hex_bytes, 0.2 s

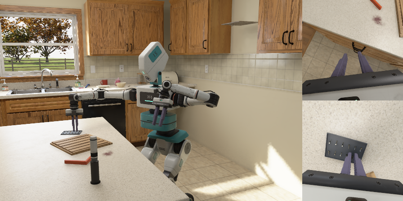R -605 567 2064, 2 100 -9, 99 -1 16, 11. L 34 423 1663, -26 91 -33, -79 0 61, 40. Base. Camera 594, 0 16 99, 100 1 0

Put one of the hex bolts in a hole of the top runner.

80980085E800800800EA3800800800800800800B0D800800800
